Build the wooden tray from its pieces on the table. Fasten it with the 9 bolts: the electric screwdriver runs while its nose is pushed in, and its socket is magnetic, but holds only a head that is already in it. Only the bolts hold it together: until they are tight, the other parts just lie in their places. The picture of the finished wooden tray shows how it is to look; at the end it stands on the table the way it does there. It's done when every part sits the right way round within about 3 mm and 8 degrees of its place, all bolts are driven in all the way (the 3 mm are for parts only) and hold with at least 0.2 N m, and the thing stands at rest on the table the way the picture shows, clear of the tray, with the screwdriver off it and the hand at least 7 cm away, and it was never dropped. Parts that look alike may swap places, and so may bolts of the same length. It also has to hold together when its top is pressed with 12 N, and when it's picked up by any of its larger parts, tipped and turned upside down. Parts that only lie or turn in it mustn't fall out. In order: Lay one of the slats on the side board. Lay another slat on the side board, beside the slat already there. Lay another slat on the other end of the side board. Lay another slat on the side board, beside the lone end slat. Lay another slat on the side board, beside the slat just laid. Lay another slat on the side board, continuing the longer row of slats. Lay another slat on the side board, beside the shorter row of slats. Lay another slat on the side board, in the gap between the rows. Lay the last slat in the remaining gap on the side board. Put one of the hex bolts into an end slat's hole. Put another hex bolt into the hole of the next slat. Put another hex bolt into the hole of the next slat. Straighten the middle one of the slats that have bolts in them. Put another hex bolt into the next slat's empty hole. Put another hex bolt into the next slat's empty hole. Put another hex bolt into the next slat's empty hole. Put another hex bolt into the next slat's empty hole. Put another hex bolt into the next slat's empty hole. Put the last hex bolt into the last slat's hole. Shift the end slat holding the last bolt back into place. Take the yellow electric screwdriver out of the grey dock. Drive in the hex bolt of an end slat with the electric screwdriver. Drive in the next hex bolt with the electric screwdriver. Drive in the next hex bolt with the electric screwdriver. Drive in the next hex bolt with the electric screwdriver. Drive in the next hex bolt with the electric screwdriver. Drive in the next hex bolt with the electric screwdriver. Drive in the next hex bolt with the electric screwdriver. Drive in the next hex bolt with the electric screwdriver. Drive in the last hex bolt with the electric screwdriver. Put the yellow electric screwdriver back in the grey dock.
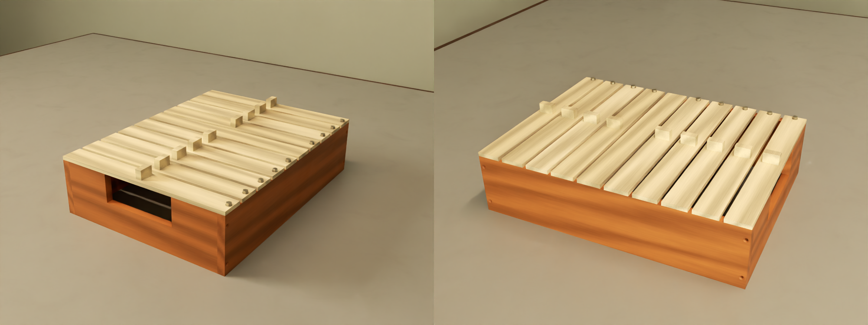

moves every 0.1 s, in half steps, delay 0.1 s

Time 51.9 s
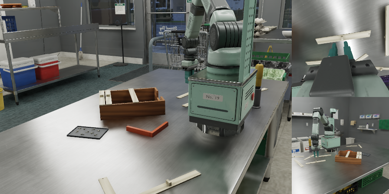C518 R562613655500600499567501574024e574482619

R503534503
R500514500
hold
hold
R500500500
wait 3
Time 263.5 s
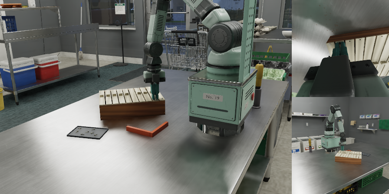C518 R509606575502600493402501482006e531470587

R503502501
R504502500
R504502498
R506502498
R507504497
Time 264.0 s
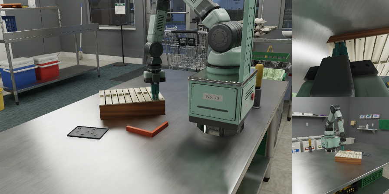C518 R509606575502600493402500482006e531470587

R507504495
R506502493
hold
R502504495
R501502497500502500500
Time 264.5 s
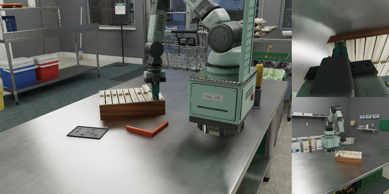C518 R510606575502600493402500482006e530469585

R500498500
R500496500
R499498503
R499502503
hold
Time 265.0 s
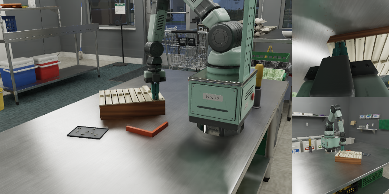C518 R510606575501600493401500483006e531469586

R500502500
R500504500
hold
hold
R500502500
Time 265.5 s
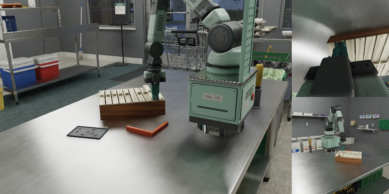C518 R510606575501600493401500483006e530469586

hold
R499502498
R497502497
hold
R495502498
R492502497498500501500
hold
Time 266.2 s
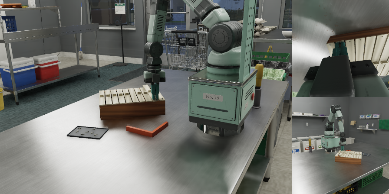C518 R509606575502600494401501483006e530469586

hold
hold
R497498499
R498496501
R501498502500498500500
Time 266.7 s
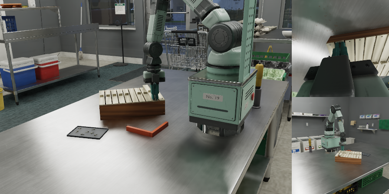C518 R509606575502600493401500483006e531469586

R503500501
R503502501
hold
R500504500
hold
